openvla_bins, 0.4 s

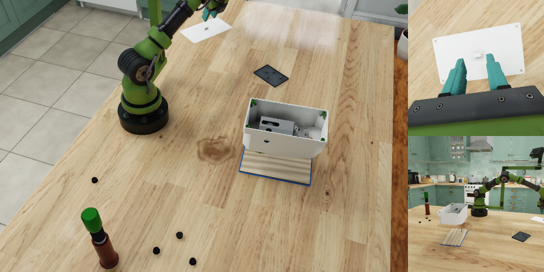R 23 -514 1585, -28 32 90, 80 -44 41, 36. Camera 904, 0 -67 -74

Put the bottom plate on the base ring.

119 141 158 128 129 129 99
